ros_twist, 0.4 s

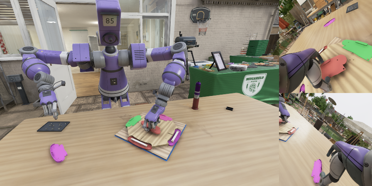R 428 -297 144, 24 8 -97, 91 33 26, 37, tips 15 11 114, 15 83 114, 6 43 75, -10 40 66. L 493 173 33, -6 8 -100, -46 88 10, 29, tips 16 -16 111, 16 -76 111, 6 -45 63, -10 -43 56. Base. Camera 1045 -15 464, -91 20 -36, 23 97 -3

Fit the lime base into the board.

right_twist: {linear: {x: 0.000, y: 0.000, z: 0.000}, angular: {x: 0.00, y: 0.00, z: 0.00}}
right_gripper: {position: 0.037}
right_thumb: {thumb_x: 0.000, thumb_y: 0.000, thumb_z: 0.000}
right_index: {index_x: 0.000, index_y: 0.000, index_z: 0.000}
right_middle: {middle_x: 0.000, middle_y: 0.000, middle_z: 0.000}
right_ring: {ring_x: 0.000, ring_y: 0.000, ring_z: 0.000}
left_twist: {linear: {x: 0.025, y: -0.036, z: -0.001}, angular: {x: 0.10, y: 0.05, z: 0.27}}
left_gripper: {position: 0.014}
left_thumb: {thumb_x: 0.000, thumb_y: 0.000, thumb_z: 0.000}
left_index: {index_x: 0.000, index_y: 0.000, index_z: 0.000}
left_middle: {middle_x: 0.000, middle_y: 0.000, middle_z: 0.000}
left_ring: {ring_x: 0.000, ring_y: 0.000, ring_z: 0.000}
cmd_vel: {linear: {x: 0.000, y: 0.000}, angular: {z: 0.000}}
